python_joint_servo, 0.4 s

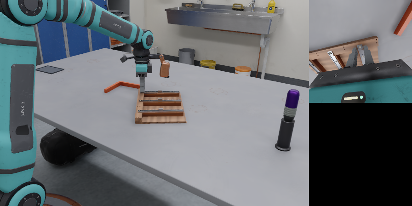R joints -20 8 107 0 66 54, 664 219 46, -1 -1 -100, 55 83 -2, 20. Base. Camera 40 -858 526, 49 77 -41, 84 -54 -1
arm.servo_j([-0.350, 0.137, 1.870, -0.002, 1.148, 0.936])
arm.gripper.move(0.020)
base.move(0.000, 0.000, 0.000)

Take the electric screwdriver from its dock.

arm.servo_j([-0.350, 0.135, 1.863, -0.003, 1.157, 0.936])
arm.gripper.move(0.022)
